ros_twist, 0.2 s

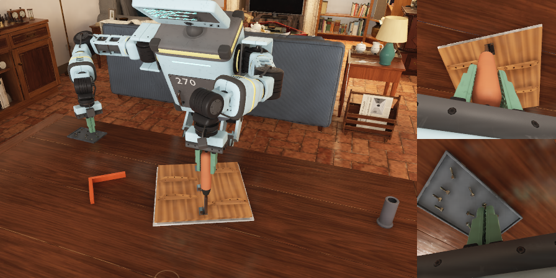R 335 -425 25, 3 5 -100, -80 60 0, 2. L 674 254 195, 0 0 -100, 0 -100 0, 32. Base. Camera 1484 552 784, -82 -29 -50, -34 94 1

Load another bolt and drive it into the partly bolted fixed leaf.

right_twist: {linear: {x: 0.019, y: 0.064, z: 0.054}, angular: {x: 0.13, y: -0.07, z: 0.72}}
right_gripper: {position: 0.000}
left_twist: {linear: {x: -0.025, y: -0.030, z: 0.074}, angular: {x: -0.06, y: 0.02, z: -0.15}}
left_gripper: {position: 0.000}
cmd_vel: {linear: {x: 0.000, y: 0.000}, angular: {z: 0.00}}
